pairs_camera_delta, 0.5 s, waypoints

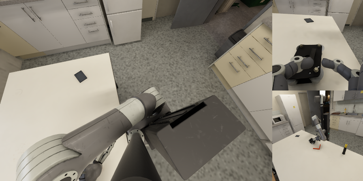R -269 335 564, -24 -68 70, 97 -24 10, 17, tips 0 -21 158, 30 119 162, 0 19 160, -30 124 157. Base. Head -30 68. Camera 758, 0 -37 -93

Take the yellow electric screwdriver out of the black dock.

position x=+9 y=+19 z=-8 rotation rx=-0.1 ry=-1.5 rz=-2.8 grip=-1 thumb thumb_x=+0 thumb_y=+0 thumb_z=+0 index index_x=+0 index_y=+6 index_z=-5 middle middle_x=+0 middle_y=+0 middle_z=+0 ring ring_x=+0 ring_y=-1 ring_z=+1 | base forward=-33 left=-1 turn_left=+5.4
